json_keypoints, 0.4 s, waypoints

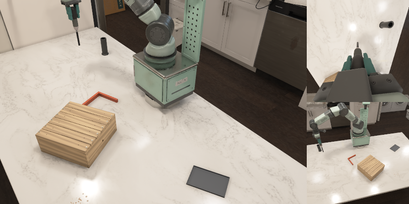R 204 -535 335, 0 1 -100, -99 -13 0, 34. Camera 762 914 913, -48 -62 -62, -79 61 0
{"arm": {"points": [204.1, -536.1, 454.8, 230.8, -531.1, 334.8, 176.9, -538.2, 334.8]}}

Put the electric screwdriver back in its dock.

{"arm": {"points": [74.5, -601.9, 441.3, 84.3, -600.3, 321.3, 64.3, -600.6, 321.3]}}
